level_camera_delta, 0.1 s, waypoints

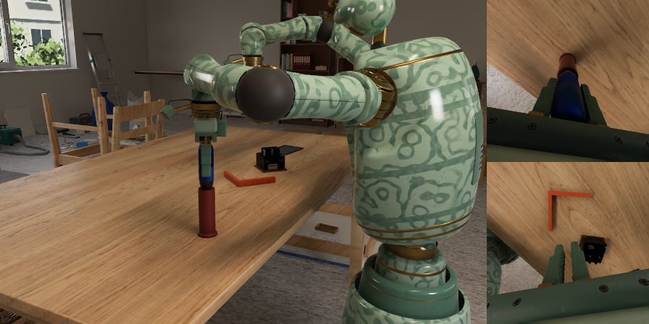R 29 178 1431, 0 100 0, -64 0 77, 11. L -85 267 979, -1 100 0, -8 0 100, 34. Base. Camera 427, 0 25 97, 100 0 0

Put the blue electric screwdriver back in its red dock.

R500501500499500501500 L500499500501500499540 B500500500
